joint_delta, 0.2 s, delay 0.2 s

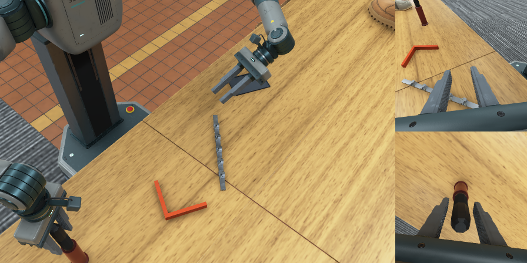R joints 93 67 -88 88 -89 94 -8, 597 -531 170, 0 0 -100, 50 -87 0, 50. L joints 76 44 -82 87 -43 70 -79, 587 103 160, -30 -80 -53, -94 34 2, 39. Torso joints 641. Base. Camera 1058 -569 1020, -39 47 -79, 76 65 0

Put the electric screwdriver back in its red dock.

R572483535473522604496500 B500500500
